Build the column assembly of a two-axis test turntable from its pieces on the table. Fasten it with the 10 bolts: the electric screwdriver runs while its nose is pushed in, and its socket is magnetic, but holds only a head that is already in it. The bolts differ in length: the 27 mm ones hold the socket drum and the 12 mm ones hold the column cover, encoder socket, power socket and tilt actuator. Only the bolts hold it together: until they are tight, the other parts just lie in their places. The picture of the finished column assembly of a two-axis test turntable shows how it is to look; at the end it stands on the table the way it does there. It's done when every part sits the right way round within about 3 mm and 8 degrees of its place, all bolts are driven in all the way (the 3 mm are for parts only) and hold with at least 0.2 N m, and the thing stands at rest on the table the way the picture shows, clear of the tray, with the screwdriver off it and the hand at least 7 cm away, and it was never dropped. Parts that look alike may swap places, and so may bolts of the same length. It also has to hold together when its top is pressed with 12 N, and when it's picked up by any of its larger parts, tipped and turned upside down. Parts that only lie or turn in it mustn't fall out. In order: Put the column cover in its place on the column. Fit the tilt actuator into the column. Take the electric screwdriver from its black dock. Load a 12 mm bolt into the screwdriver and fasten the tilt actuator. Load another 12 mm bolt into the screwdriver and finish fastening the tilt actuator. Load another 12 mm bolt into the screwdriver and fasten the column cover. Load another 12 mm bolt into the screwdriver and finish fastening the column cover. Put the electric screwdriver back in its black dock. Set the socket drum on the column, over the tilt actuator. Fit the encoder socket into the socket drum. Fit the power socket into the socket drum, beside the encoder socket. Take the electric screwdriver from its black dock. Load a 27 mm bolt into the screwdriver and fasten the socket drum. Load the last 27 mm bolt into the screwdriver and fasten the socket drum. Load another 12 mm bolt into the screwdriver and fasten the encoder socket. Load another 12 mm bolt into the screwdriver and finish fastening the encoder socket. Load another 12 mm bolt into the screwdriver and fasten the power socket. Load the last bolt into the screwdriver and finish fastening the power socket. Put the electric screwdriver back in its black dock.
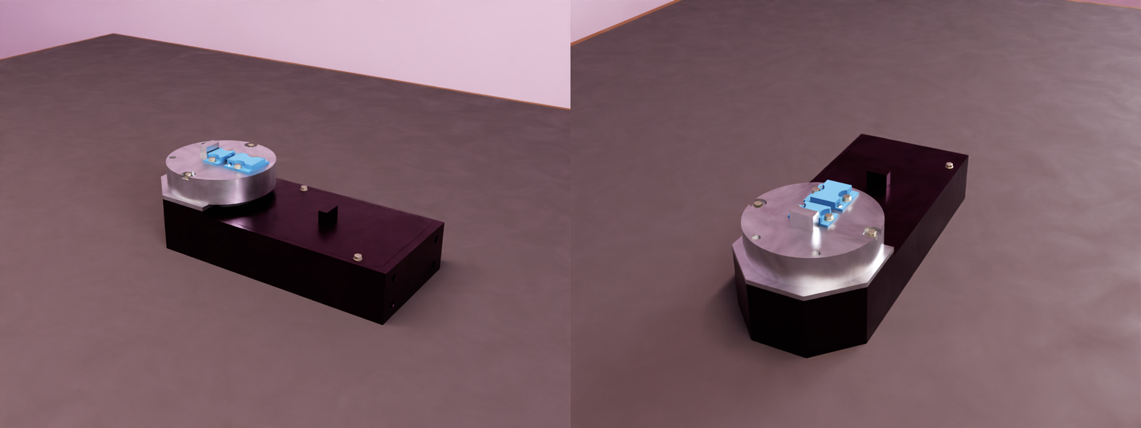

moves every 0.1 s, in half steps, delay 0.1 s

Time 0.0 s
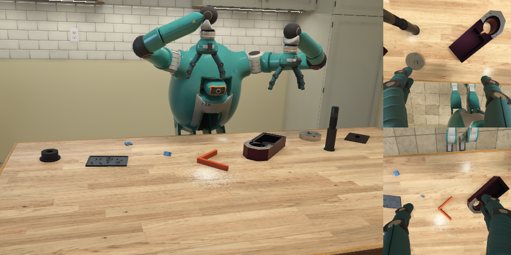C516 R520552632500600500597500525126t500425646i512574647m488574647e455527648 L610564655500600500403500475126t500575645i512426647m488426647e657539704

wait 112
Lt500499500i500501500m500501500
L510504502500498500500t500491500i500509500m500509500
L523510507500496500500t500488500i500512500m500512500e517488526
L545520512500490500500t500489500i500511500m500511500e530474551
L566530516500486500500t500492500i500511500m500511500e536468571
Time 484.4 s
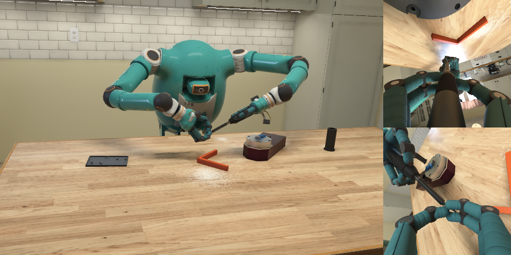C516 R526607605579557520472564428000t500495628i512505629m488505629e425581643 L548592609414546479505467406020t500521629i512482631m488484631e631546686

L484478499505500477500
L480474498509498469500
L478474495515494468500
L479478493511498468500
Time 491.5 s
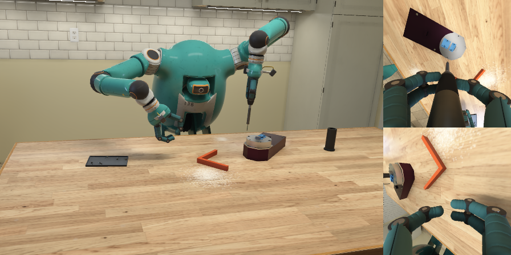C516 R489608596556581517421558479011t500485630i512514631m488513631e411566645 L565573613496600501486500401020t500521630i512482631m488484631e602502679

R404518479522550541500 L502524500500500498500
R406516480517554543500 L498518500
R408518480516556542500 L498512500
R406520480512556539500
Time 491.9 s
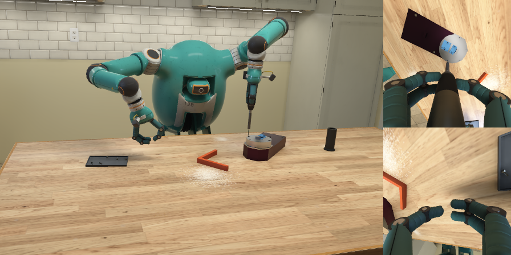C516 R467613592533593513407530521011t500485630i512514631m488513631e407558646 L565578613497600501486501401020t500521630i512482631m488484631e600503678

R406520480508556539500
R408520480504556538500
R418522482503552533500
R438524485501538525500
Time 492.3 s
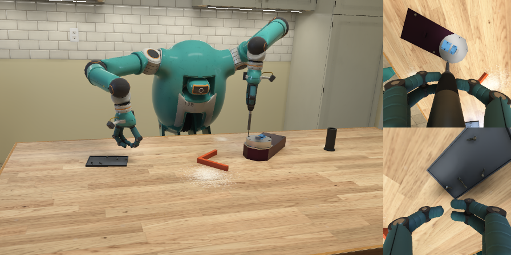C516 R446617587510599509420503560011t500485630i512514631m488513631e405555647 L565578613497600501486501401020t500521630i512482631m488484631e600503677

R459528491498524518500
R480530496498512510500
R494528499499504504500
R500524500e505502497
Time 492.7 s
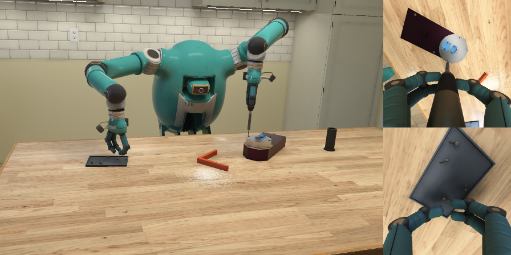C516 R438624585501600508431495573011t500485630i512514631m488513631e405556647 L565578613497600501486501401020t500521630i512482631m488484631e600503677

R502516500
hold
hold
hold
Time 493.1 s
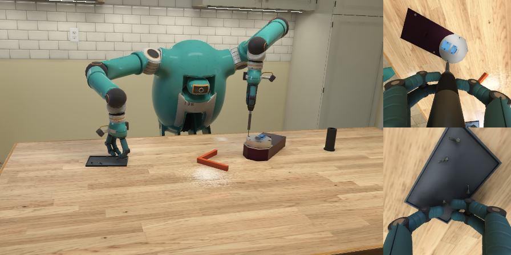C516 R439626585501600508432495573011t500485630i512514631m488513631e406556647 L565578613497600501486501401020t500521630i512482631m488484631e600503677

hold
hold
hold
hold
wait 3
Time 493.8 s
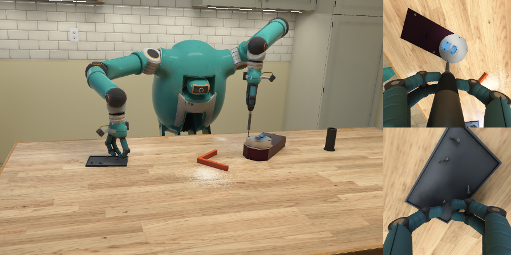C516 R439626585501600508431495573011t500485630i512514631m488513631e406556647 L565578613497600501486501401020t500521630i512482631m488484631e600503677

hold
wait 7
Lm500512494
hold
hold
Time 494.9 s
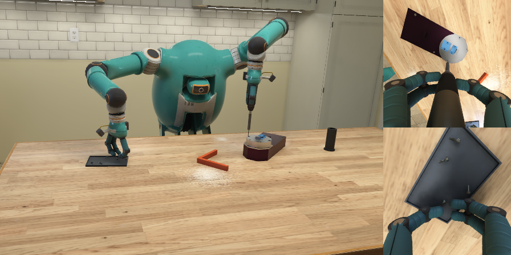C516 R439626585501600508431495573011t500485630i512514631m488513631e406556647 L565578613497600501486501401020t500521630i512482631m488484631e600503677

hold
hold
hold
hold
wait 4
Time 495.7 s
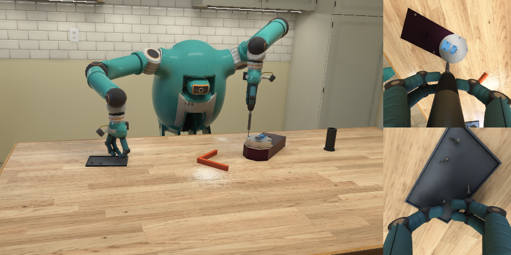C516 R439626585501600508431495573011t500485630i512514631m488513631e406556647 L565578613497600501486501401020t500521630i512482631m488484631e600503677

hold
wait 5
L502498500
L504500501
hold
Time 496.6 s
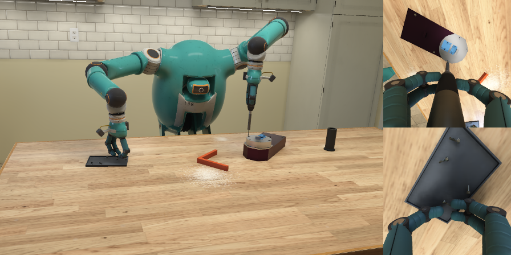C516 R439626585501600508431495573011t500485630i512514631m488513631e406556647 L566578613497600501486501401020t500521630i512482631m488484631e600503677

L500502500
L500504500
L500506500
L500504500
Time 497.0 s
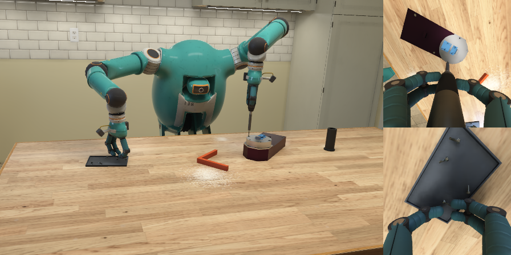C516 R439626585501600508431495573011t500485630i512514631m488513631e406556647 L566579613497600501486501401020t500521630i512482631m488484631e601503677

hold
hold
hold
hold
hold
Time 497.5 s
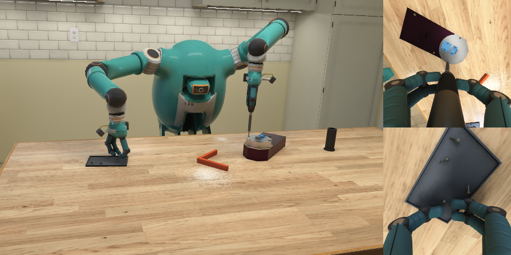C516 R439626585501600508431495573011t500485630i512514631m488513631e406556647 L566580613497600501486501401020t500521630i512482631m488484631e601504677

hold
hold
hold
hold
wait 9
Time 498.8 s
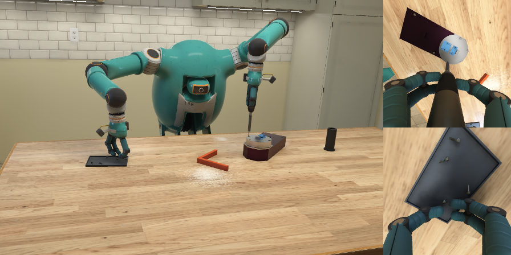C516 R439626585501600508431495573011t500485630i512514631m488513631e406556647 L566580613497600501486501401020t500521630i512482631m488484631e601504677

hold
hold
hold
hold
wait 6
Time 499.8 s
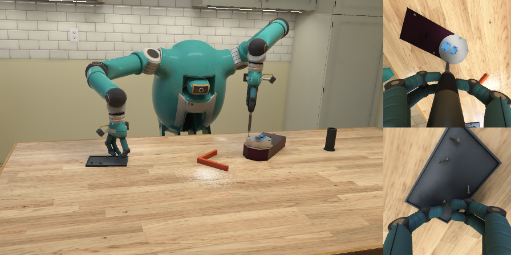C516 R439626585501600508431495573011t500485630i512514631m488513631e406556647 L566580613497600501486501401020t500521630i512482631m488484631e601504677

hold
hold
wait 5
L500500500
L500508500
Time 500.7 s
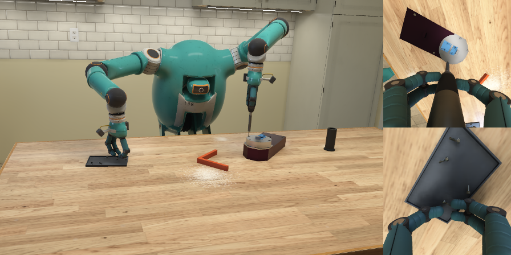C516 R439626585501600508431495573011t500485630i512514631m488513631e406556647 L566580613497600501486501401020t500521630i512482631m488484631e601504677

L500516500
L500518500
L500516500
L500512500
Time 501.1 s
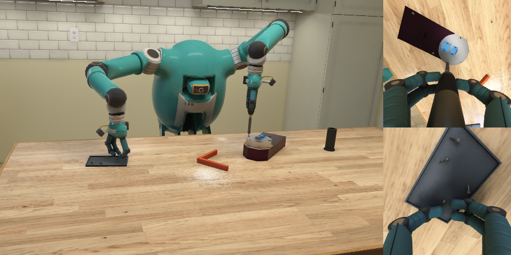C516 R439626585501600508431495573011t500485630i512514631m488513631e406556647 L566583613497600501486501401020t500521630i512482631m488484631e601505677

L500508500
L500506500
L500508500
L500508500
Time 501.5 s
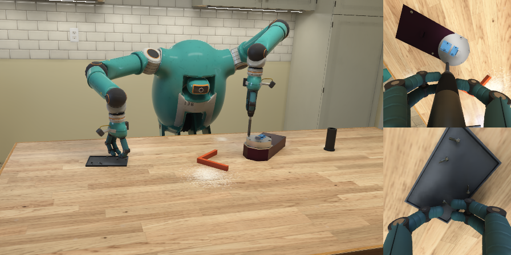C516 R439626585501600508431495573011t500485630i512514631m488513631e406556647 L566584613497600501486501401020t500521630i512482631m488484631e601506676

hold
Lm500511494
hold
L500508500e524532495
hold
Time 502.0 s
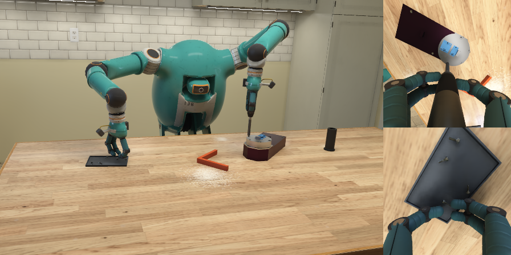C516 R439626585501600508431495573011t500485630i512514631m488513631e406556647 L566585613497600501486501401020t500521629i512482630m488484630e601506676

L502510500
L500508500
hold
L502510500
